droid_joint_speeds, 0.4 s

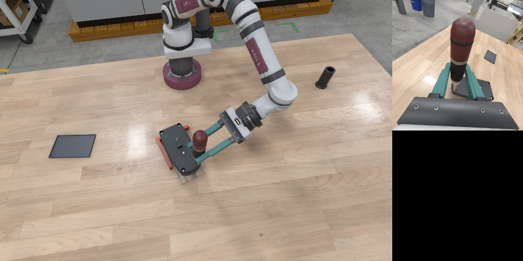R joints -25 51 77 -93 98 -93, 499 -1 200, 23 -86 -45, -92 -34 18, 34. Camera 769 -24 697, -56 5 -83, 14 99 -3

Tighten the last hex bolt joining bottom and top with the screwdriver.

[0.00, 0.03, -0.07, 0.00, 0.03, -0.07, 1.00]
